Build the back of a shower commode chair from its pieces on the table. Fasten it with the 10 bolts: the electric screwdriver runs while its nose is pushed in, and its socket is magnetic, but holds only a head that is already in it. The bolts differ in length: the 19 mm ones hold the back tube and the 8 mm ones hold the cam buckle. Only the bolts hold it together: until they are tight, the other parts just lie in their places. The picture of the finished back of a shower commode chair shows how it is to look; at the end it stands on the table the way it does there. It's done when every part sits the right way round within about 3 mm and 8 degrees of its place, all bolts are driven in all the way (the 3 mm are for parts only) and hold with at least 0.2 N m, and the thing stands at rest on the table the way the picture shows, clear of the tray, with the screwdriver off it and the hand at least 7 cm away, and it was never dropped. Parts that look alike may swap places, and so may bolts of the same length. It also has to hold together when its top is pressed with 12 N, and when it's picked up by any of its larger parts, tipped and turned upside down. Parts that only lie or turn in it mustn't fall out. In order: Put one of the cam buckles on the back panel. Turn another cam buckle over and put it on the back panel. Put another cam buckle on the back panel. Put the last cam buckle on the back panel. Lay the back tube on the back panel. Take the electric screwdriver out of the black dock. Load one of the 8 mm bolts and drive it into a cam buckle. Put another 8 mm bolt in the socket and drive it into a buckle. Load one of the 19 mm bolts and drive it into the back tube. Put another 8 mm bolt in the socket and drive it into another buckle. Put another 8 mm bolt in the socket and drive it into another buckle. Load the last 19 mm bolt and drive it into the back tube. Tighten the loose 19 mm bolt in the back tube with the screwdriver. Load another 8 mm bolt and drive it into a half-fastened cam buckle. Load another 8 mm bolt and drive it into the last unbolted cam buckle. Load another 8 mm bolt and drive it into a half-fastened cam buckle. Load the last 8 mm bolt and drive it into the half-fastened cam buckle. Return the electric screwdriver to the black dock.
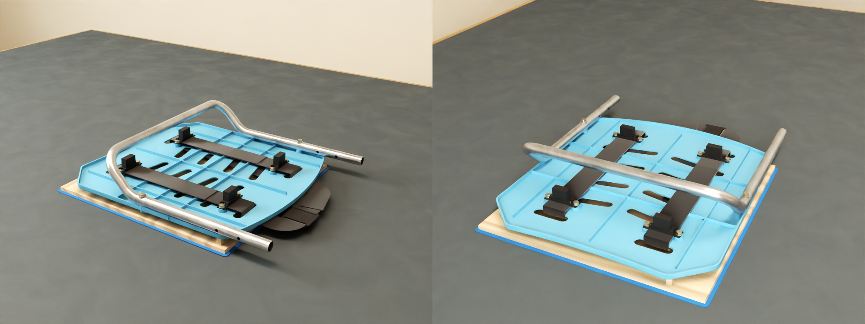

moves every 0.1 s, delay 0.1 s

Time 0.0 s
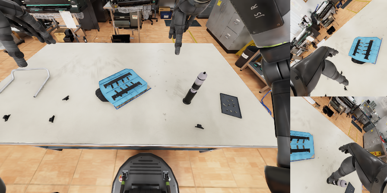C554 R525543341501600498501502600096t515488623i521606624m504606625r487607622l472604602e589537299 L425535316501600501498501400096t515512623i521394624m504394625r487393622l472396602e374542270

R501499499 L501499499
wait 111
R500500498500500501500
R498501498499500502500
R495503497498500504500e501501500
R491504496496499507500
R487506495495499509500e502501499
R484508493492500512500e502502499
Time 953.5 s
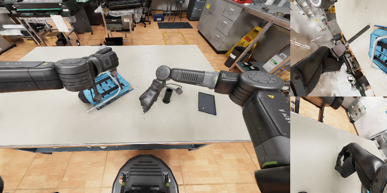C553 R504623322486598511436500423000t518540606i519553608m507544564r490542557l478541552e591559300 L457565354459538583410498457000t536437603i520464570m506466570r491469565l479471564e383533280

R504486496516500518500 L540506510500518489500e506511510
R503487497516500519500 L542510502499518489500
R503489497516500520500 L541512492499517490500
R503490497517500520500 L540515485499515491500l499489484
R503489498516500519500 L536516479500512492500
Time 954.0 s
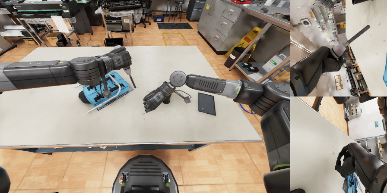C553 R504618322458583536436500423000t518540606i519553608m507544564r490542557l478541552e606565289 L475570358489542590402513482000t536437603i520464570m506466570r491469565l479471564e386541285

R503489498516499518500e523516477 L533515477500510493500
R502491498513499515500 L526516477500508495500e507517509
R501493498511500512500 L521517481499506497500
R501495499507500508500 L514514487
L509512491
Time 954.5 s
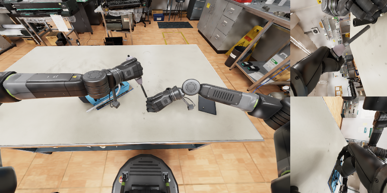C553 R504611322440561552436502423000t518540606i519553608m507544564r490542557l478541552e614570280 L489577348505543590402521496000t536437603i520464570m506466570r491469565l479471564e389548289

R500499499 L503507495m499488489
hold
hold
hold
L500499499
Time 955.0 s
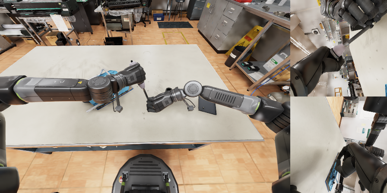C553 R504611322438559552436502423000t518540606i519553608m507544564r490542557l478541552e614571280 L491580347506543590402522496000t536437603i520464570m505466570r491469565l478471564e389550289

hold
hold
Li502490484
Lm500488489r499487489
hold
hold
Rt500503498
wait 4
L500501498
L500503497
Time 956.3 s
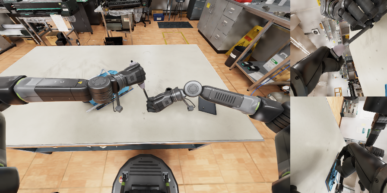C553 R504611322438559552436502423000t518540606i520553608m507544564r490542557l478541552e614571280 L491580347506543590402522496000t536437603i520464570m505466570r491469565l479471564e389550289

L501504496i501490485
R500498499 L501503497
L501502497
L501502498r498488488
L501501498
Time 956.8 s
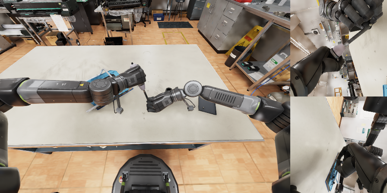C553 R504611322438559552436502423000t518540606i520553608m507544564r490542557l478541552e614571280 L491582346506543590402522496000t536437603i520464570m505466570r491469565l479471564e389552289

hold
hold
hold
hold
hold
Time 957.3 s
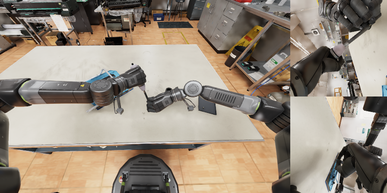C553 R504611322438559552436502423000t518540606i520553608m507544564r490542557l478541552e614571280 L491583346506543590402522496000t536437603i520464570m505466570r491469565l478471564e390552290

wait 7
Rt501508496i501493496m500500501r500500501l500500501
Rt502515491i502486491 L500499498
Rt503521485i504481485r500501500 L500501499499500500500
Rm500500499r500501498l501500499 L501505501496501499500
Rt503521484i504480484m500500498 L501509503494502498500
L502511503494502498500
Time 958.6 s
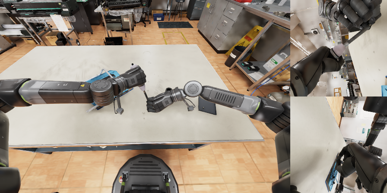C553 R504611322438559552436502423000t518541606i519553608m507544565r490543558l478541553e614571279 L491584346506544590403522496000t536437603i520464570m505466570r491469565l478471564e390552290

Rm500501499l500501499 L502511501495502499500
L503509498r499487488
L503507496
L503505495500500500500
L502503496
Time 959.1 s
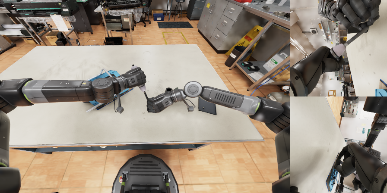C553 R504612321438559552437502423000t520541606i519553608m507545563r490543556l478542551e614571279 L492588347509550586403524496000t536437603i520464570m505466570r491469565l478471564e390553290

hold
R499496501t501519486i504482486
hold
hold
hold
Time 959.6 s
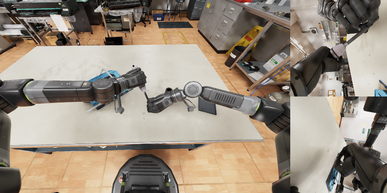C553 R504612322438559552436502423000t519542606i519552608m507545563r490543556l478542551e614571279 L492588347509551586403524496000t536437603i520464570m505466570r491469565l478471564e390554290

hold
Rt500510494i502490494 L500499498
Rt500499500i500499500 L499495499
Ri500501500 L497492499
Rt500498500i500502500 L497490498502500501500
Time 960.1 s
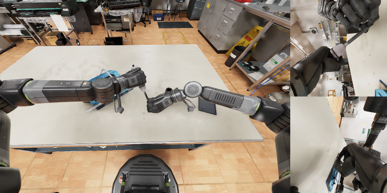C553 R504611322438559552436502423000t519541607i519552608m507545563r490543556l478542551e614571279 L492587348509551586403524496000t536437603i520464570m505466570r491469565l478471564e389553289

Rt500497500i500503500 L497489497503499501500
Rt500497500i500503500 L497486497503498502500
Rt500497500i500504500 L495485498501494504500
L492484498499488506500
Rt499499500m500499505r500498504l500500503 L489484496498482508500e516475511
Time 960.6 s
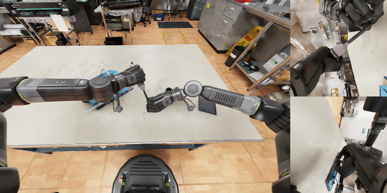C553 R504611322438559552436502423000t519537606i519558608m507545563r490543556l478542551e614571280 L490582347503548588402521492000t536437603i520464570m505466570r491469565l478471564e390549290

Rt499499500m500498507r500499504l501498505 L488483494498479509500
R500499499t499499500m500498508r500497504l501498506 L488481492498479509500
Rt499499500i499500499m500500506r500499505 L489482492497479508500
Rr500499505l500500502 L491484493497483506500
Rr500501503l500500502 L495490496498490504500
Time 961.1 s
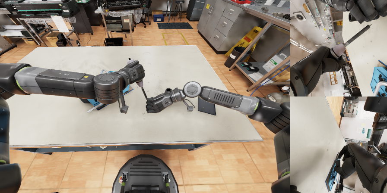C553 R504612323438559552436502423000t518536606i519559608m507543572r490540562l479540557e614571280 L484577345473548583407508465000t536437603i520464570m505466570r491469565l478471564e398541296

Rr500500502
Rl500499501 L499498499
Rm500500501
hold
hold
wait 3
